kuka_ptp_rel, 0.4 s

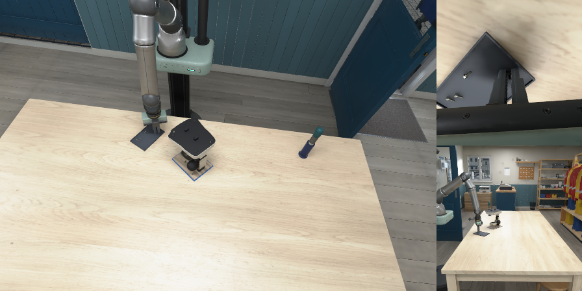R joints 4 49 2 120 -7 11 -16, 458 -17 775, 0 0 -100, -34 94 0, 6. Torso joints 572. Base. Camera 1221 251 1788, -57 4 -82, -7 99 9

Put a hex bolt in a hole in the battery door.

PTP_REL {A1 0.24, A2 -1.19, A3 0.18, A4 0.32, A5 0.01, A6 0.86, A7 -0.11}
GRIP(0.2)
